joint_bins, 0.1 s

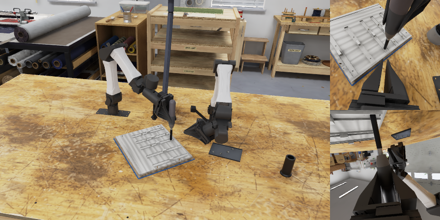R joints 59 -2 134 -25 90 0, 293 88 136, 49 82 -29, -86 51 0, 31. L joints -3 12 122 61 43 70, 306 160 86, -14 -74 -66, -98 18 0, 10. Camera 1373 222 798, -86 -14 -49, -17 99 2

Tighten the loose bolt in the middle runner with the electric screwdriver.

128 128 128 128 128 128 90 128 128 128 128 128 128 34
